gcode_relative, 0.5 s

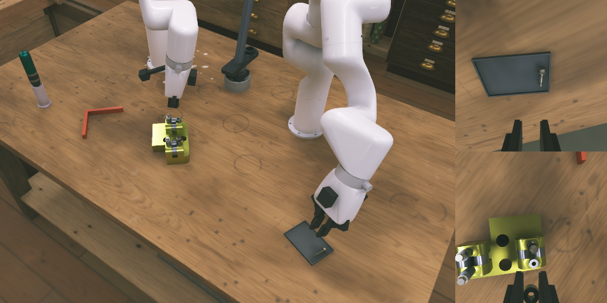R 361 4 168, 2 -23 -97, -81 -58 12, 15. L 476 568 112, 36 -13 -93, 42 91 4, 18. Camera 1063 694 947, -57 -39 -72, -57 82 1

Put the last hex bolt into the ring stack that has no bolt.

T1 G91 G1 X-11.5 Y-7.0 Z-41.7 A-6.1 B-12.0 C6.6 S8.3
T2 G91 G1 X-2.9 Y16.4 Z-49.5 A-1.0 B1.9 C2.5 S18.5
